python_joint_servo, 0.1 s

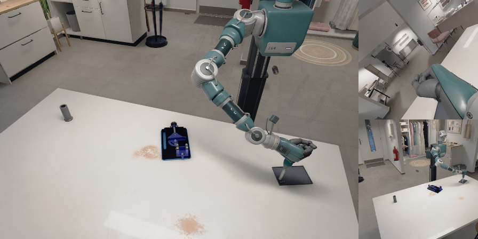R joints 67 37 -103 80 22 28 130, 549 61 203, -33 92 -19, 94 33 -3, 0, tips 34 65 102, 21 42 64, 5 37 68, -9 30 68, -21 28 67. Torso joints 764. Base. Camera 1165 -444 886, -75 -1 -66, -2 100 0
arm.servo_j([1.170, 0.645, -1.799, 1.402, 0.390, 0.492, 2.261])
arm.gripper.move(0.000)
arm.move_thumb(0.034, 0.065, 0.102)
arm.move_index(0.021, 0.042, 0.064)
arm.move_middle(0.005, 0.037, 0.068)
arm.move_ring(-0.009, 0.030, 0.068)
arm.move_little(-0.021, 0.028, 0.067)
torso.move(0.764)
base.move(0.000, 0.000, 0.000)

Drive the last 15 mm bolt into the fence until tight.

arm.servo_j([1.180, 0.657, -1.801, 1.429, 0.388, 0.473, 2.262])
arm.move_thumb(0.035, 0.066, 0.101)
arm.move_index(0.018, 0.042, 0.063)
arm.move_middle(0.005, 0.042, 0.054)
arm.move_ring(-0.011, 0.043, 0.049)
arm.move_little(-0.021, 0.039, 0.047)
